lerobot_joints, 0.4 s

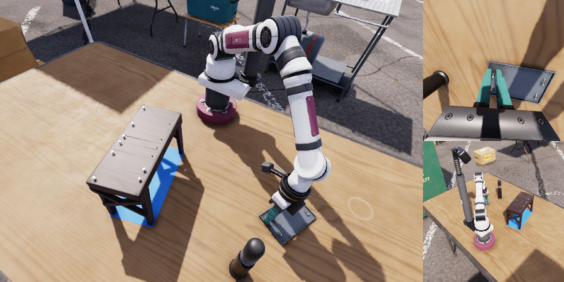R joints -51 56 78 -25 52 -19, 340 362 20, 13 -6 -99, -89 43 -14, 10. Camera 645 293 619, -59 -28 -76, -49 87 7
{"j1.pos": -50.5, "j2.pos": 55.9, "j3.pos": 78.2, "j4.pos": -24.6, "j5.pos": 51.8, "j6.pos": -19.3, "grip.pos": 13}

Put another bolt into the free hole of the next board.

{"j1.pos": -50.6, "j2.pos": 56.4, "j3.pos": 78.1, "j4.pos": -24.5, "j5.pos": 51.3, "j6.pos": -19.1, "grip.pos": 8}
